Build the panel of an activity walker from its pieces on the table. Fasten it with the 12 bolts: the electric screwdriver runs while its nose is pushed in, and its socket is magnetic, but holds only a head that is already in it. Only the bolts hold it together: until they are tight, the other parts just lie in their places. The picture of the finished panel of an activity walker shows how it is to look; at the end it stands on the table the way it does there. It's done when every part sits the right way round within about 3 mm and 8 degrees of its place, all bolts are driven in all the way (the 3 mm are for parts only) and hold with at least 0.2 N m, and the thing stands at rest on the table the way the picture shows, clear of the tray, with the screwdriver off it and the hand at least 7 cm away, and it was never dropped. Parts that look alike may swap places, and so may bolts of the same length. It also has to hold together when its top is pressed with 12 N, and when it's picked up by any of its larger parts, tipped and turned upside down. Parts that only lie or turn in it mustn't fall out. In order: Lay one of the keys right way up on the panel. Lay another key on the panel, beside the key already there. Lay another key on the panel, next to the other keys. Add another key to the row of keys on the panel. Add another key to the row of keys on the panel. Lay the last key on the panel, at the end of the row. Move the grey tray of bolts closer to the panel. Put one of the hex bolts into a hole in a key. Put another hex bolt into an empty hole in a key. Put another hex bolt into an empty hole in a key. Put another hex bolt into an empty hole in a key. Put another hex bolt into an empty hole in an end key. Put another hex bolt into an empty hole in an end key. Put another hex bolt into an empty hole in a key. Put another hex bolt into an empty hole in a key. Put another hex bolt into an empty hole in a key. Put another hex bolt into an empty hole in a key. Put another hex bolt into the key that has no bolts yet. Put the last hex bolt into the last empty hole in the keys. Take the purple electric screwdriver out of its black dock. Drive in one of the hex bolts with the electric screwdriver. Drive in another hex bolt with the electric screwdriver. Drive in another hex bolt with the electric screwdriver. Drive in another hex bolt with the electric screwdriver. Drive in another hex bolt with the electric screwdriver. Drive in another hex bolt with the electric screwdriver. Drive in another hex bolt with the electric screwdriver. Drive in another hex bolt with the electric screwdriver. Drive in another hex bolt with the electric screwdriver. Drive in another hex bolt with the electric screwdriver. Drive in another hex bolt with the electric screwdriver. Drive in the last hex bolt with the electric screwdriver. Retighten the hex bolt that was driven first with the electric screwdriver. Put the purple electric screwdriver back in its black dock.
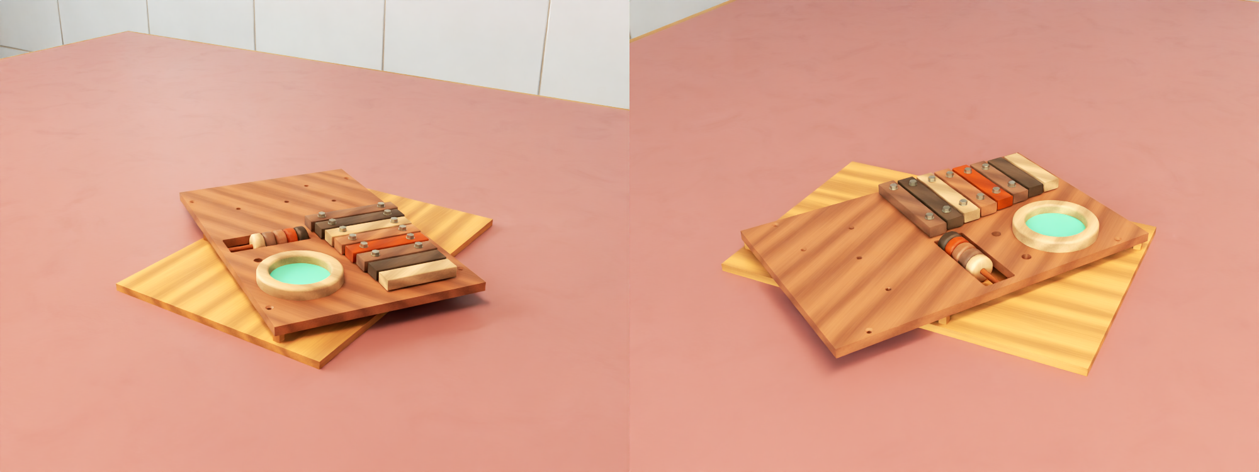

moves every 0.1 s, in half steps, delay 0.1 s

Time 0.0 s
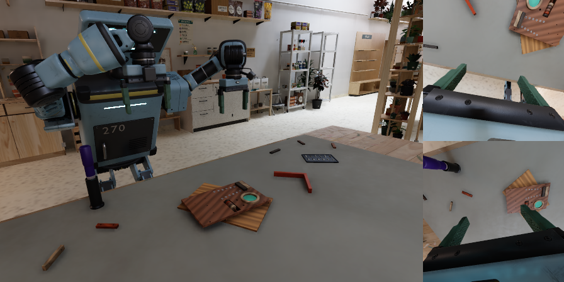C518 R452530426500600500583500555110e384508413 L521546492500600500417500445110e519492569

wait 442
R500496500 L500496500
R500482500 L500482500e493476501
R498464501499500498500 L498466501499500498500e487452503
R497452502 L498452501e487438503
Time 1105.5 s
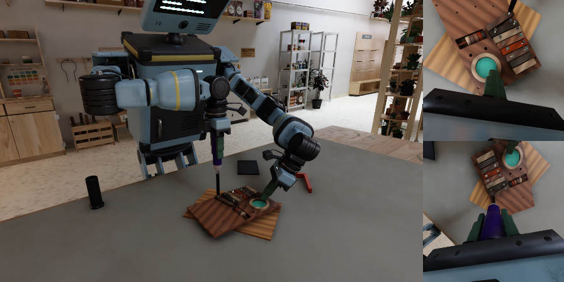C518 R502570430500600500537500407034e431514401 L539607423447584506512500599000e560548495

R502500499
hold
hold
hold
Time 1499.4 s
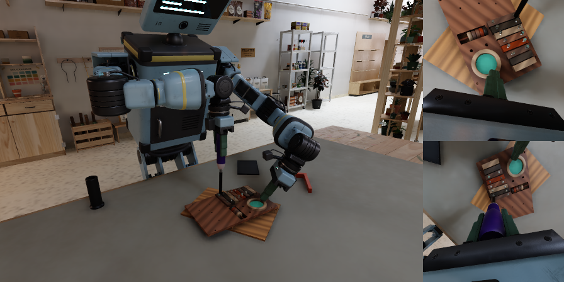C518 R505570435501600499538499407034e435515402 L539607423447584506512501599000e560548496

hold
hold
hold
hold
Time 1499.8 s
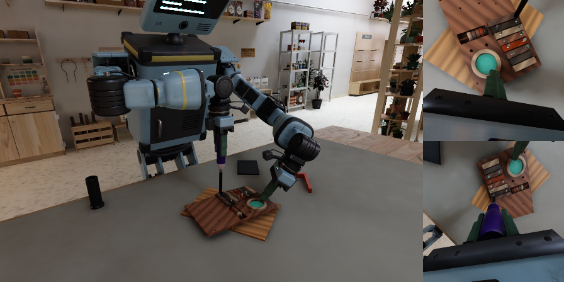C518 R505570435501600499538499407034e435515402 L539607423447584506512501599000e560548496

hold
hold
hold
hold
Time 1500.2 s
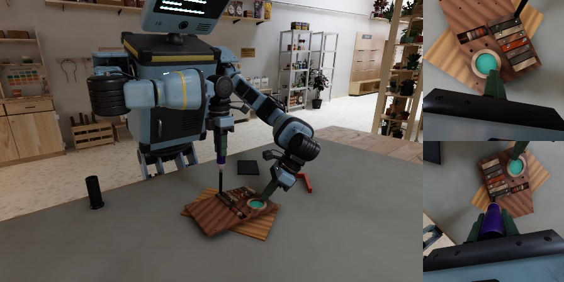C518 R505570435501600499538499407034e435515402 L539607423447584506512501599000e560548496

hold
hold
hold
hold
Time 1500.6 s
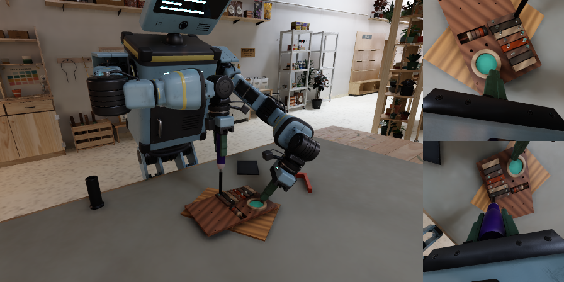C518 R505570435501600499538499408034e435515402 L539607423447584506512501599000e560548496

hold
hold
hold
hold
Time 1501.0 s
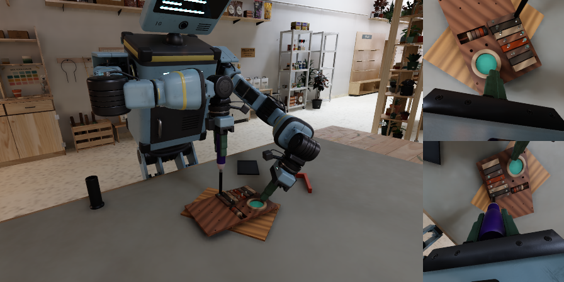C518 R505570435501600499538499408034e435515402 L539607423447584506512501599000e560548496

hold
R502500499
hold
hold
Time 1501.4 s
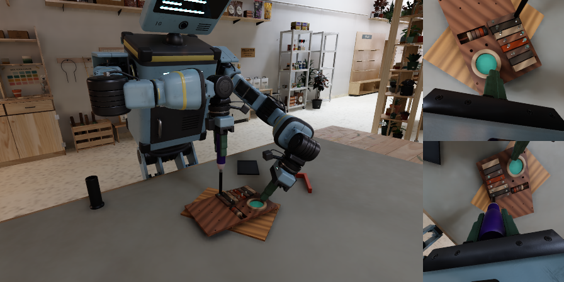C518 R505570435501600499538499407034e435515402 L539607423447584506512501599000e560548496

R502500499
hold
hold
hold
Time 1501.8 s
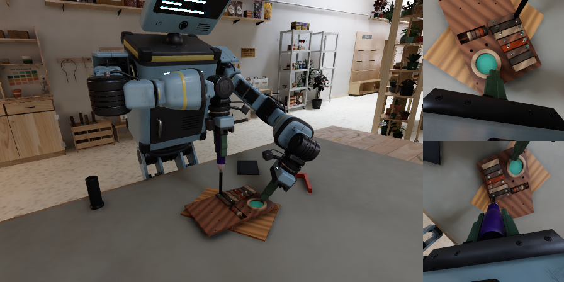C518 R505570435501600499538499407034e435515402 L539607423447584506512501599000e560548496

hold
hold
hold
hold
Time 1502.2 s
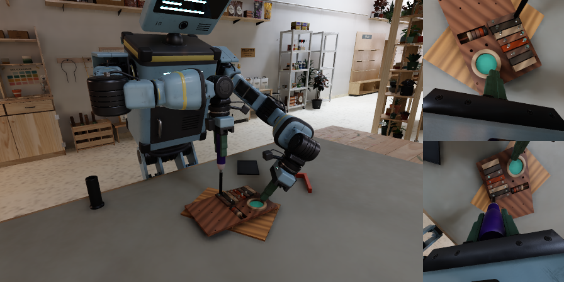C518 R505570435501600499538499407034e435515402 L539607423447584506512501599000e560548496

hold
hold
hold
hold
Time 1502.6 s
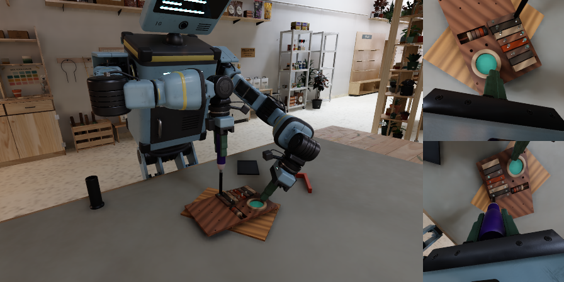C518 R505570435501600499538499408034e435515402 L539607423447584506512501599000e560548496

hold
hold
hold
hold
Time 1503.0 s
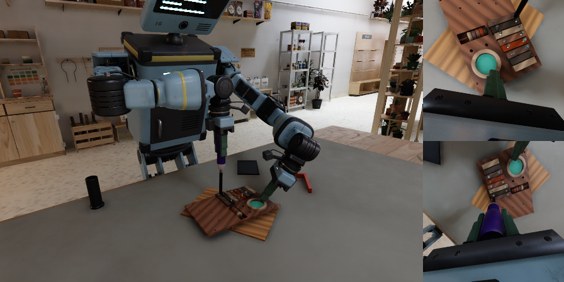C518 R505570435501600499538499408034e435515402 L539607423447584506512501599000e560548496

hold
hold
hold
hold
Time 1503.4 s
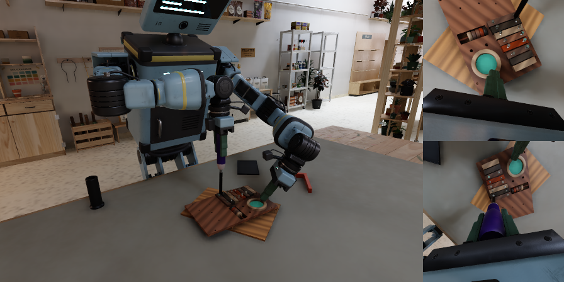C518 R505570435501600499538499407034e435515402 L539607423447584506512501599000e560548496

hold
hold
hold
hold
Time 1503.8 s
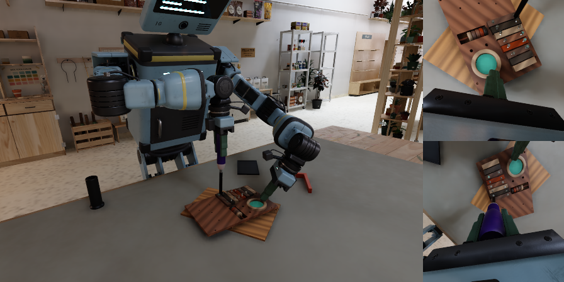C518 R505570435501600499538499407034e435515402 L539607423447584506512501599000e560548496

hold
hold
hold
hold
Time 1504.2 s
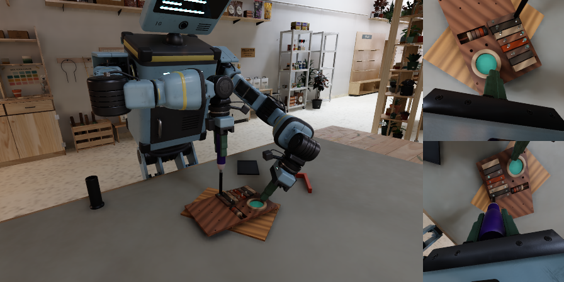C518 R505570435501600499538499407034e435515402 L539607423447584506512501599000e560548496

hold
hold
hold
hold
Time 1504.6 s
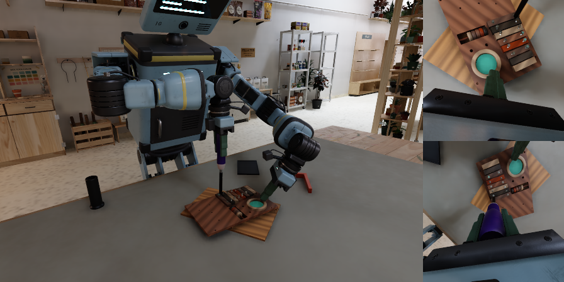C518 R505570435501600499538499407034e435515402 L539607423447584506512501599000e560548496

hold
hold
hold
hold
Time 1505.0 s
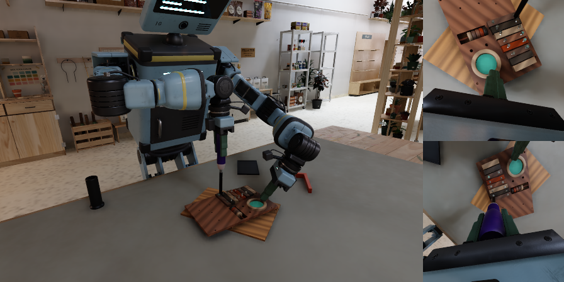C518 R505570435501600499538499407034e435515402 L539607423447584506512501599000e560548496

hold
hold
hold
hold
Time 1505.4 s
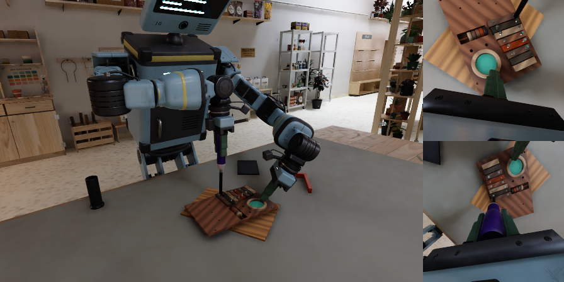C518 R505570435501600499538499407034e435515402 L539607423447584506512501599000e560548496

hold
hold
hold
hold
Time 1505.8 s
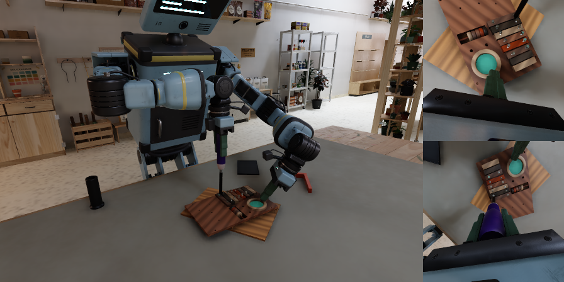C518 R505570435501600499538499407034e435515402 L539607423447584506512501599000e560548496

hold
hold
hold
hold
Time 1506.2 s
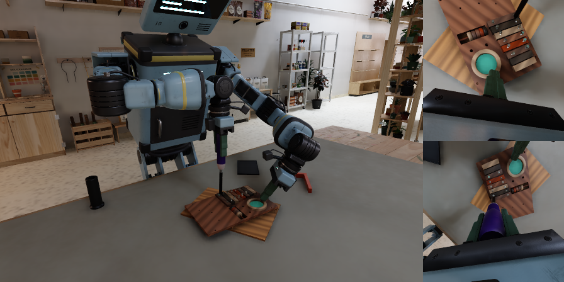C518 R505570435501600499538499407034e435515402 L539607423447584506512501599000e560548496

hold
hold
hold
hold
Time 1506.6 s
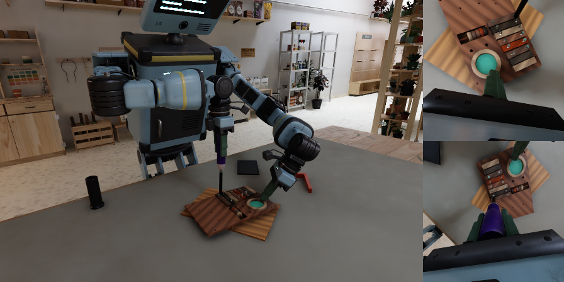C518 R505570435501600499538499407034e435515402 L539607423447584506512501599000e560548496

hold
hold
hold
hold
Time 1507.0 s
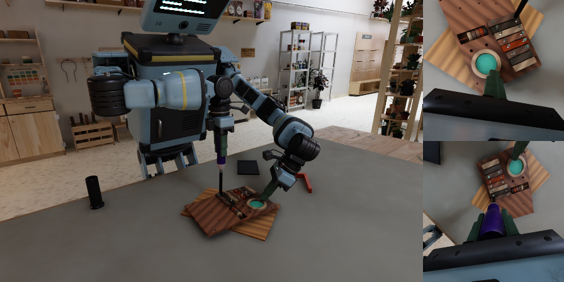C518 R505570435501600499538499407034e435515402 L539607423447584506512501599000e560548496

hold
hold
hold
hold
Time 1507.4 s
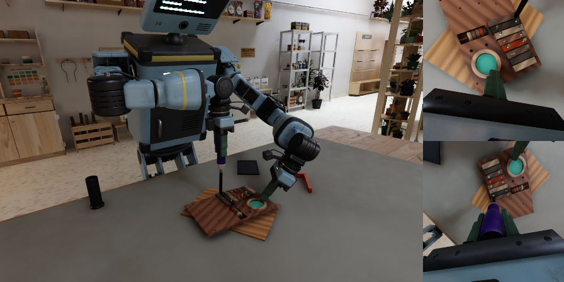C518 R505570435501600499538499407034e435515402 L539607423447584506512501599000e560548496

hold
hold
hold
hold
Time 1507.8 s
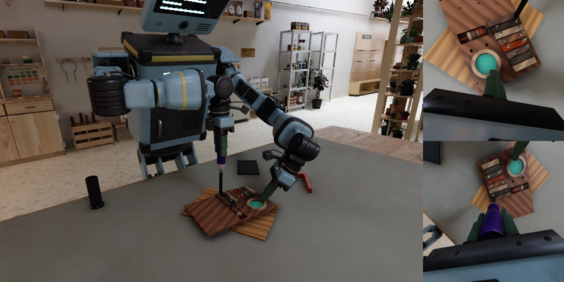C518 R505570435501600499538499407034e435515402 L539607423447584506512501599000e560548496

hold
hold
hold
hold
